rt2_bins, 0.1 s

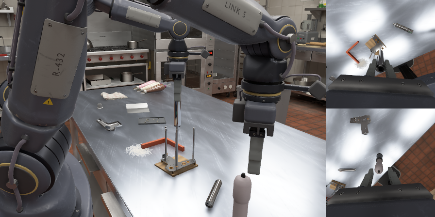R 432 -331 278, -1 0 -100, -71 -71 1, 42. L 528 132 281, 0 0 -100, -56 -83 0, 24. Base. Camera 68 -685 529, 42 86 -30, 90 -44 0

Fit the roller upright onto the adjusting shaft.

0 128 128 128 128 128 128 158 128 128 126 128 128 128 255 128 128 128
